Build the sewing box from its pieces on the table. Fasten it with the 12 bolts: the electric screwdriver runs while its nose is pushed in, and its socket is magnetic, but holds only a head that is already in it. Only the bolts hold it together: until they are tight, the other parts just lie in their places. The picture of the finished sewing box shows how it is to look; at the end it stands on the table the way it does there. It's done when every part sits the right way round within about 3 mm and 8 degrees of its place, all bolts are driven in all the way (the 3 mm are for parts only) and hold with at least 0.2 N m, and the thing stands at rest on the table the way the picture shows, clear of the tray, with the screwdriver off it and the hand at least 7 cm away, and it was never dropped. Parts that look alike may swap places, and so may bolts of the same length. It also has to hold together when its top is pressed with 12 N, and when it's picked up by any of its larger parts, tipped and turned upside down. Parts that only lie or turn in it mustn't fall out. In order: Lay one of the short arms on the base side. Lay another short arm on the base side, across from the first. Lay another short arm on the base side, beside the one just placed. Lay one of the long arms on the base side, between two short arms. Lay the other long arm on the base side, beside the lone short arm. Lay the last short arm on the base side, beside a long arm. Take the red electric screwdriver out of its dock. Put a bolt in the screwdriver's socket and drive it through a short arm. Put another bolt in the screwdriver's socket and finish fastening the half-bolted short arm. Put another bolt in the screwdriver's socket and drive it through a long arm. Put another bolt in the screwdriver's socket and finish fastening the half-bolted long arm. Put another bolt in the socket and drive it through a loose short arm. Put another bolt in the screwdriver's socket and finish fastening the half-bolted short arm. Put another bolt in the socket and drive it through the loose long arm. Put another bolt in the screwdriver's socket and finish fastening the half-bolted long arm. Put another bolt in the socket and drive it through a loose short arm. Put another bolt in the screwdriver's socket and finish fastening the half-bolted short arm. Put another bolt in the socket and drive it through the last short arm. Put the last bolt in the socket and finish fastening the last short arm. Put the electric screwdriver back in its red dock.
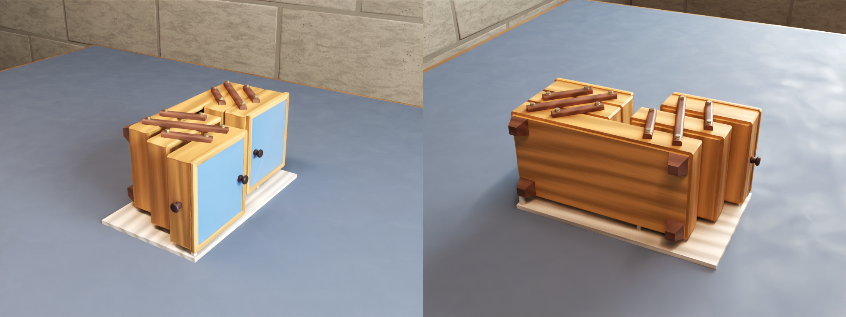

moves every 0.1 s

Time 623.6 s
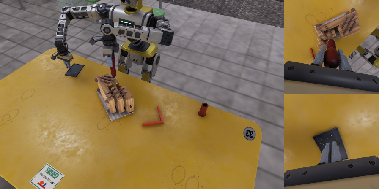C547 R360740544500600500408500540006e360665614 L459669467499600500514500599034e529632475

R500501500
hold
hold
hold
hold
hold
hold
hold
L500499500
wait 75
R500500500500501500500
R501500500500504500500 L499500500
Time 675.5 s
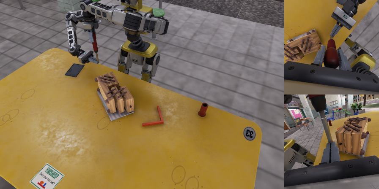C547 R423714529587511453453500412006e364676619 L422670529499600500514501599034e487622496

hold
R500501500
L500498500
hold
R499501500
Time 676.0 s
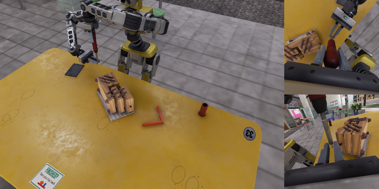C547 R423714529588511453453500412014e364676619 L422670529498600500514500599034e487622496

R496501502 L500497500
R492501505500499501500 L500494500
R485501508498499504500 L501490500
R480503508496498508500 L503488497
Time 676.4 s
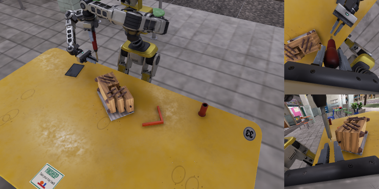C547 R418714531587514454454497411014e364675620 L422667529498600500514500599034e487621496

R478507507493496514500 L508490489
R479509504490494520500 L514493481
R480510502488493525500 L521496472
R480511501488492527500 L526499466
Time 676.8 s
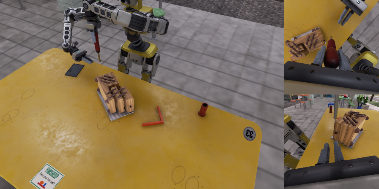C547 R409718533584534458467471410014e363670622 L429665520498600500514500599034e494621491

R480512501488491527500 L529501462
R479512501489490526500 L530501460
R479511502490488525500 L530501460
R479510502491486525500 L531501461
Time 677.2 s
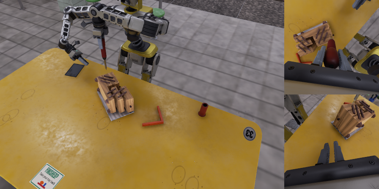C547 R400723533573558463497449414014e363668622 L442666503498600500514500599034e509624482

R479511502491485525500 L531501461
R479511502492484525500 L530501463
R479510502493482524500 L525503468
R478510503494480523500 L519504476
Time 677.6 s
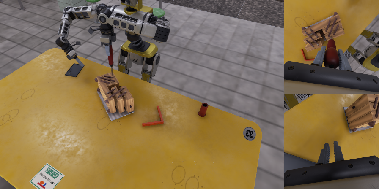C547 R391728534556578472538446425014e362667620 L454667488498600500514500599034e523628477

R478510503496480523500 L511504485
R479509503497480522500 L505503493
R479508502498479521500
R478508503499478520497
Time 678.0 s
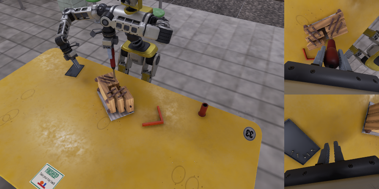C547 R382731535536592482574461445014e362669617 L456669485499600500514500599034e527630476

R478507503501477519507
R478507503503476519500
R478508503504476519500
R479509503504477517500
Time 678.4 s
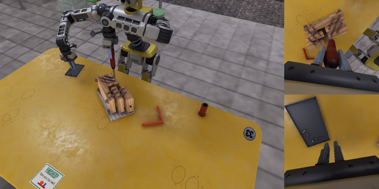C547 R372735537513599495596486474011e361671611 L456669485499600500514500599034e527630476

R483511502504481514500
R487512501503486511500
R493511501501492506500
R497508501
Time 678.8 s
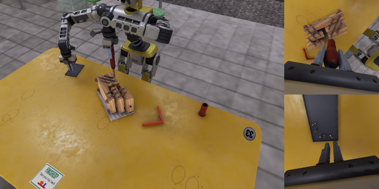C547 R368739537501600500600499492011e361673608 L456669485499600500514500599034e527630476

R499504501500500501500
R500501500
hold
hold
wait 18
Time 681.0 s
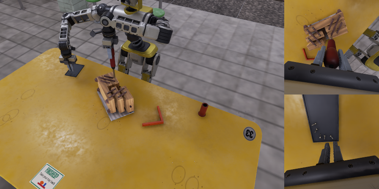C547 R367740537500600500600500491011e361674608 L456669485499600500514500599034e527630476

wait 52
R500501500
R501503501 L499500500
R501507502 L498501500
R501514505500499500500 L497503501
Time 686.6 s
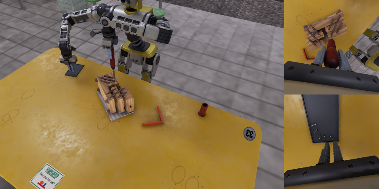C547 R368741537500600500600500491011e361674608 L455669485499600500514500599034e526630476

R500519506 L497503501e499498501
R500520506e500501501 L497503501
R500518504 L498502500
R499513502 L500503500
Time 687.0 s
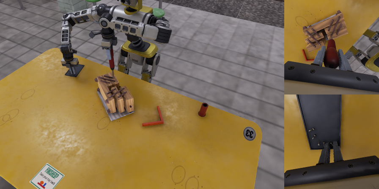C547 R368749540500600500600500492011e361675609 L454671485499600500514500599034e525630477

R500508501 L501502500
R500505500500499500500 L501502500
R500504500 L500501500
L499501500
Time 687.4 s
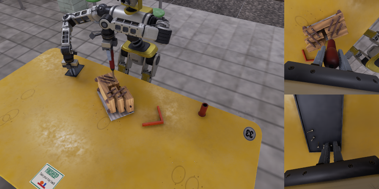C547 R368752540500600500600500493011e362676609 L454672485499600500514500599034e526630476

R500501500500500500496 L499501501
L500501501
L500501500
L500501500
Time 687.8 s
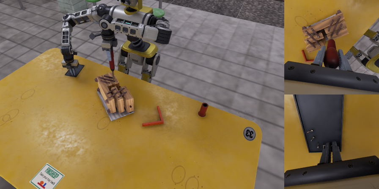C547 R368752540500600500600500493006e362676609 L454673485499600500514500599034e525631476

L500501500
hold
L500500500
hold
hold
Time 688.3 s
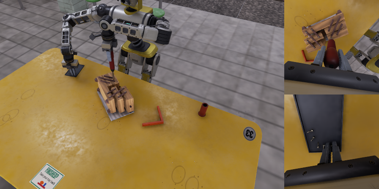C547 R368752540500600500600500493006e362676609 L454674485499600500514500599034e526631476

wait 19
R501500501 L500500501
R501500502 L500501501
R501499504 L500504500
R502499506 L500506500
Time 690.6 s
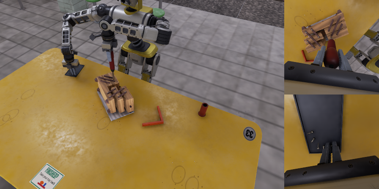C547 R368752541500600500600500493006e362676609 L454674485499600500514501599034e525631476

R503500508 L500508500
R502500508 L500508500
R501500506 L500507500
R501501503 L501506500
